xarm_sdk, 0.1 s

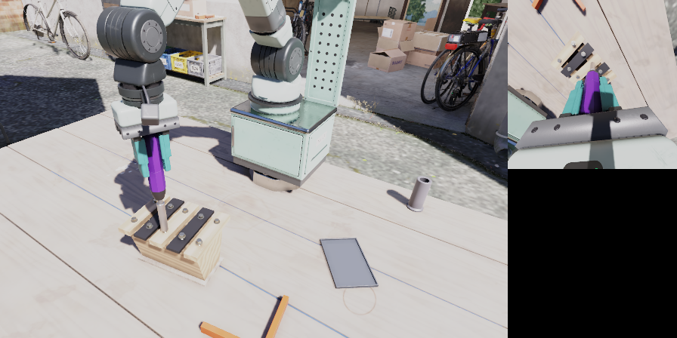R 493 -1 284, 1 1 -100, 92 -40 0, 29. Camera 817 419 596, -72 -45 -53, -55 84 2
arm.set_servo_cartesian([492.8, -1.1, 284.2, 179.9, -0.7, 66.6])
arm.set_gripper_position(262)

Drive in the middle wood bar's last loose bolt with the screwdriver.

arm.set_servo_cartesian([493.1, -0.9, 281.6, 180.0, -0.5, 66.5])
arm.set_gripper_position(167)
